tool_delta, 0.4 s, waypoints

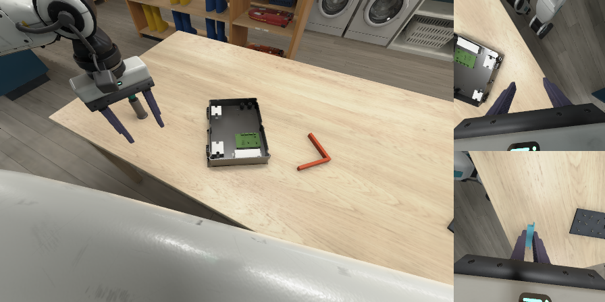R 595 468 -81, 0 100 -1, 82 1 57, 16. L -218 350 294, 0 100 0, -78 0 -62, 75. Base. Camera 565, 0 84 54, 100 0 0

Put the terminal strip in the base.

R507504500500500499484 L499505500500500499500 B503500512
